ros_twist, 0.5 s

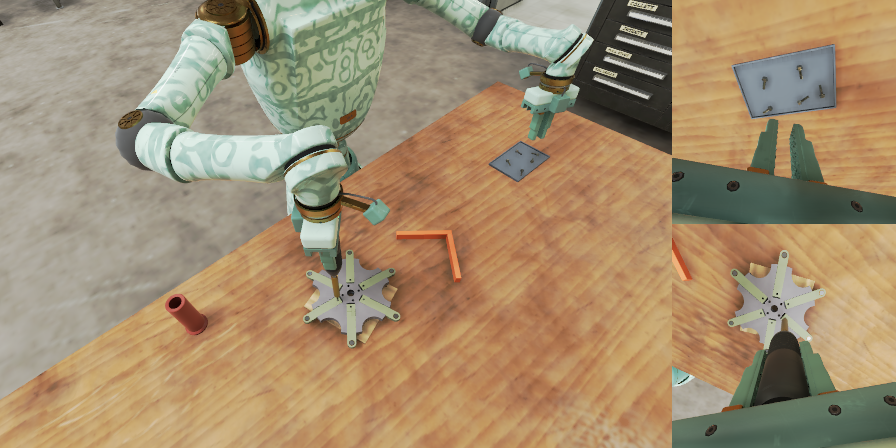R 523 -349 213, 2 3 -100, 71 -70 0, 35. L 535 323 104, 13 -10 -99, 44 90 -4, 15. Base. Camera 806 -522 712, -51 34 -79, 63 77 -7

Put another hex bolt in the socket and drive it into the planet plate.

right_twist: {linear: {x: 0.000, y: 0.000, z: 0.000}, angular: {x: 0.00, y: 0.00, z: 0.00}}
right_gripper: {position: 0.025}
left_twist: {linear: {x: -0.046, y: 0.043, z: -0.095}, angular: {x: 0.13, y: 0.27, z: 0.78}}
left_gripper: {position: 0.015}
cmd_vel: {linear: {x: 0.000, y: 0.000}, angular: {z: 0.000}}
